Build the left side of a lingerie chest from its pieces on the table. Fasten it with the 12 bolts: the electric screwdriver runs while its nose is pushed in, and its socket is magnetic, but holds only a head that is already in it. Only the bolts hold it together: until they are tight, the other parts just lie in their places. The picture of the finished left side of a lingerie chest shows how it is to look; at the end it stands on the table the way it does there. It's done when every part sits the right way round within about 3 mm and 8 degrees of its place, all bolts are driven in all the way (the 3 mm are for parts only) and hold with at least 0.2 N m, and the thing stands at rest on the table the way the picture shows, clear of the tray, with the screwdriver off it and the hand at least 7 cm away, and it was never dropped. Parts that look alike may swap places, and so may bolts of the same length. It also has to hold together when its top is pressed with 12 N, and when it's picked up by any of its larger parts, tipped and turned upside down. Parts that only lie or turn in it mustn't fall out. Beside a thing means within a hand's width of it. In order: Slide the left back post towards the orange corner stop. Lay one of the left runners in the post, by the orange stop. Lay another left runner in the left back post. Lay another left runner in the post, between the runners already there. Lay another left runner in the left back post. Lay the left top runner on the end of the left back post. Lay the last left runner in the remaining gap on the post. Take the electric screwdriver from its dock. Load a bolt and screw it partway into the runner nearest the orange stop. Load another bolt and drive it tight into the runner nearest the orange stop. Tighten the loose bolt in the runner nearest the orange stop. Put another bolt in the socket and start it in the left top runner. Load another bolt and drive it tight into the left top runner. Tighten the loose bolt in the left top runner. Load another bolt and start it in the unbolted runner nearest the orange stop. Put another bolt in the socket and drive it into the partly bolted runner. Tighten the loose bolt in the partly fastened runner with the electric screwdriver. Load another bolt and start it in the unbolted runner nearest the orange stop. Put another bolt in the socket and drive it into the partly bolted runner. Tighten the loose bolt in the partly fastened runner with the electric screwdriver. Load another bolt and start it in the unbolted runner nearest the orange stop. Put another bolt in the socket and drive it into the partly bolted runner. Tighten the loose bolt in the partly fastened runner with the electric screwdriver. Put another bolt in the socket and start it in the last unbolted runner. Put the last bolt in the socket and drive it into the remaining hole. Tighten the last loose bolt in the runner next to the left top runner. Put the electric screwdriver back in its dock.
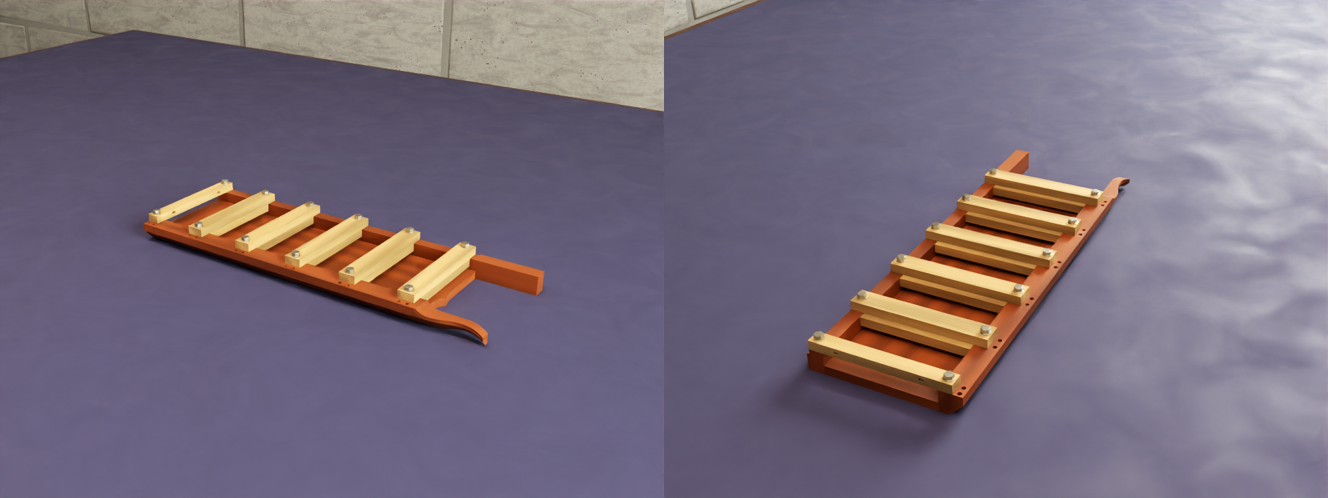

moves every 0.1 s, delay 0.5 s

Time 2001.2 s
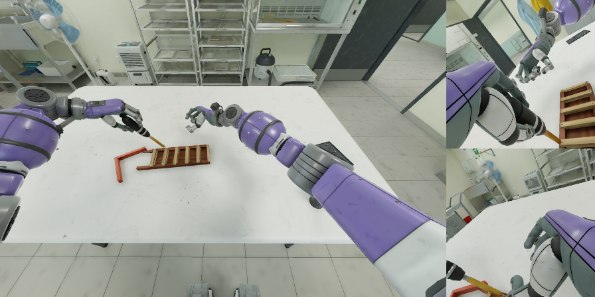C550 R462601368415549479476500597029t516517607i516577608m506543574r490541566e551570293 L420591354535591520420541456022t515475625i523438625m505439626r490457556e396567266 E500550

hold
hold
Lt501477493
hold
hold
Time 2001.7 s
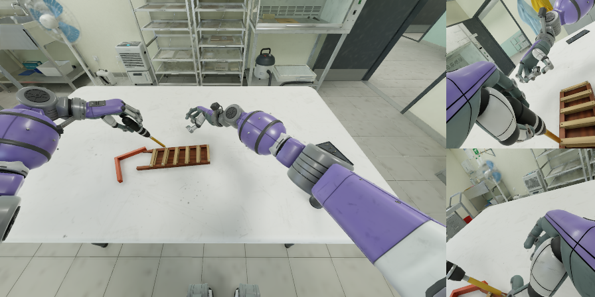C550 R462601368415549479476500597029t516517607i516577608m506543574r490541566e551570293 L420591354535591520420541456022t515476625i523438625m507439626r490457556e396567266 E500550

hold
hold
hold
hold
hold
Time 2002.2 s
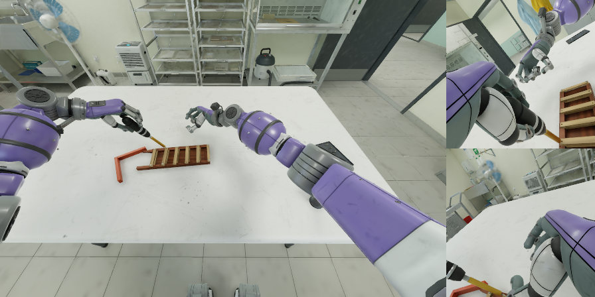C550 R462601368415549479476500597029t516517607i516577608m506543574r490541566e551570293 L420591354535591520420541456022t515476625i523438625m507439626r490457556e396567266 E500550

hold
hold
hold
hold
hold
